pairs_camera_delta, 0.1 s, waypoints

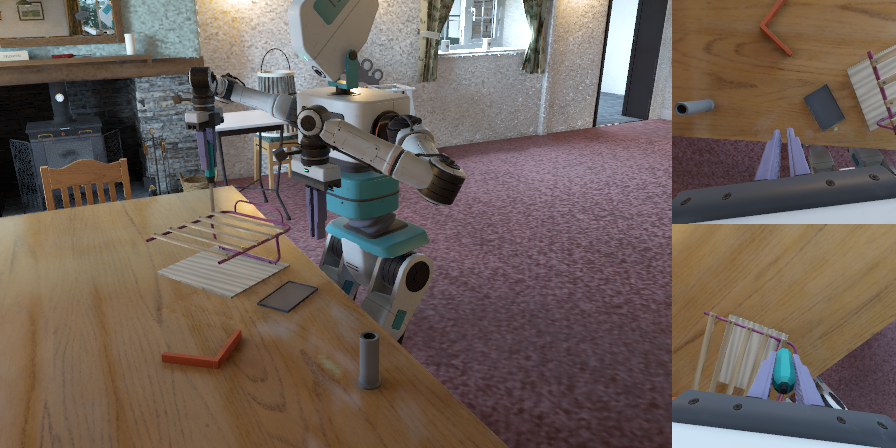R -386 -180 1785, 1 94 34, 39 -32 86, 28. L -43 19 1356, 2 94 35, -60 -27 75, 12. Base. Camera 1477, -2 -94 -35

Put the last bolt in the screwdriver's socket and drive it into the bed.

R: position x=+1 y=-2 z=+0 rotation rx=+0.0 ry=+0.1 rz=-0.3 grip=-28 | L: position x=+0 y=+0 z=+1 | base forward=+0 left=+0 turn_left=+0.0
